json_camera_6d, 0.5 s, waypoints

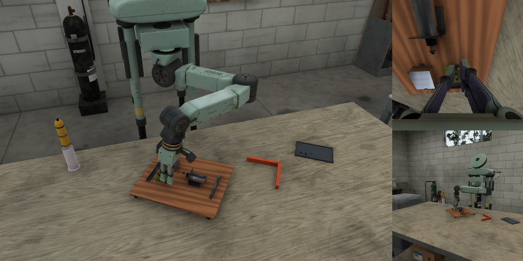R -97 161 1012, -13 79 60, -39 52 -76, 11. Base. Camera 779, -1 -81 -58
{"arm": {"position": [-0.097, 0.161, 1.012], "rotation": [0.911, 0.338, -0.236, -0.390, 0.519, -0.761], "gripper": 0.011}, "base": [0.000, 0.000, 0.000]}

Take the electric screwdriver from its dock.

{"arm": {"position": [-0.098, 0.161, 1.012], "rotation": [0.911, 0.338, -0.237, -0.391, 0.519, -0.760], "gripper": 0.010}, "base": [0.000, 0.000, 0.000]}
